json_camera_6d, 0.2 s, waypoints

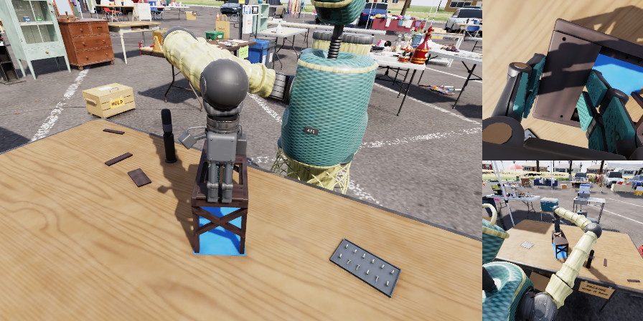R -46 59 588, -7 84 53, -1 -53 85, 50. Base. Camera 564, 5 -85 -53
{"arm": {"position": [-0.046, 0.059, 0.588], "rotation": [-0.998, -0.056, -0.042, -0.005, -0.533, 0.846], "gripper": 0.050}, "base": [0.000, 0.000, 0.000]}

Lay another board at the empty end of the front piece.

{"arm": {"position": [-0.045, 0.059, 0.589], "rotation": [-0.998, -0.044, -0.033, -0.005, -0.531, 0.847], "gripper": 0.040}, "base": [0.000, 0.000, 0.000]}
